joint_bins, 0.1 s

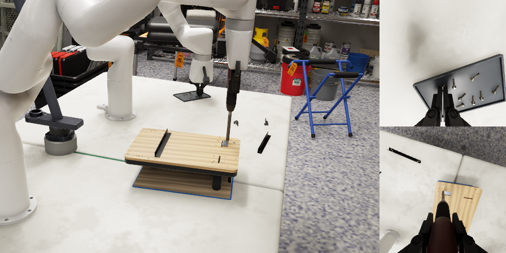R joints 13 32 40 71 -20 83 35, 530 57 281, 0 1 -100, 26 -97 -1, 34. L joints 70 -22 -128 138 -37 33 -90, 298 678 28, -2 3 -100, -89 -46 0, 2. Camera 670 -1010 610, -22 89 -40, 96 26 5

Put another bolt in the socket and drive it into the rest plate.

128 128 128 128 128 128 128 0 127 129 130 128 130 129 127 0
